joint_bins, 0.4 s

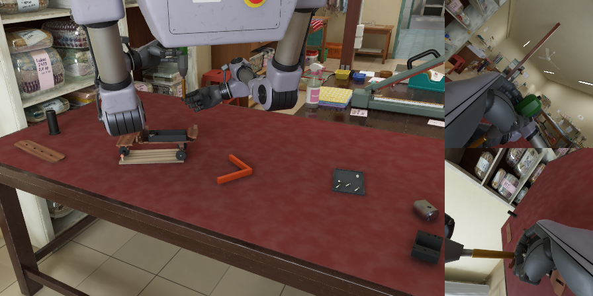R joints 13 0 82 71 -78 21, 486 -29 976, -37 92 -13, 89 31 -34, 0, tips 15 40 108, 21 51 109, 5 44 68, -12 41 60, -27 39 54. L joints 9 -5 107 84 -76 14, 459 -21 1160, -37 -93 -3, -90 37 -21, 25, tips 15 -25 125, 22 -65 126, 5 -65 125, -12 -66 121, -31 -59 109. Torso joints 592. Base. Camera -755 219 1391, 86 -27 -43, -30 -95 -1

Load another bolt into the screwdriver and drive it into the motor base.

133 131 110 151 126 123 1 128 128 128 128 128 128 128 128 128 128 128 128 128 128 128 128 128 128 128 128 128 26 128 128 128 128 128 128 128 128 128 128 127 129 128 128 128 128 128 128 128
